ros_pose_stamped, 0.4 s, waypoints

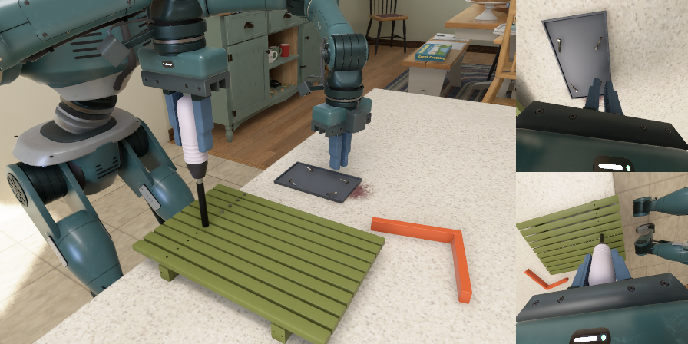R 424 -124 184, 1 0 -100, -100 0 -1, 33. L 517 167 42, 0 0 -100, 34 94 0, 10. Base. Camera 780 -465 394, -52 71 -48, 82 57 -4
right_pose: {position: {x: 0.4243, y: -0.1244, z: 0.1841}, orientation: {x: -0.708, y: 0.706, z: -0.001, w: 0.003}}
right_gripper: {position: 0.0333}
left_pose: {position: {x: 0.5167, y: 0.1671, z: 0.0419}, orientation: {x: -0.174, y: -0.985, z: 0.001, w: 0.001}}
left_gripper: {position: 0.0100}
base: {forward: 0.0000, left: 0.0000, turn_left: 0.000}

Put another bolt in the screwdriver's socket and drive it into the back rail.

right_pose: {position: {x: 0.4246, y: -0.1244, z: 0.1803}, orientation: {x: -0.708, y: 0.706, z: 0.000, w: 0.006}}
right_gripper: {position: 0.0000}
left_pose: {position: {x: 0.5243, y: 0.1642, z: 0.0353}, orientation: {x: -0.198, y: -0.980, z: 0.001, w: 0.001}}
